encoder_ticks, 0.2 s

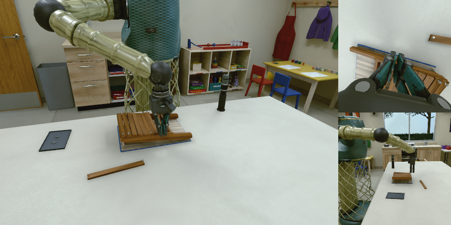R joints 87 21 70 90 88 68 -122, 753 37 85, -1 3 -100, 21 -98 -3, 6. Torso joints 742. Base. Camera 1463 4 517, -89 8 -45, 8 100 2
3040,2287,2842,3070,3054,2817,654,6,742,0,0,2048

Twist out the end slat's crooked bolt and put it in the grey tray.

3040,2285,2841,3070,3053,2816,657,0,742,0,0,2048
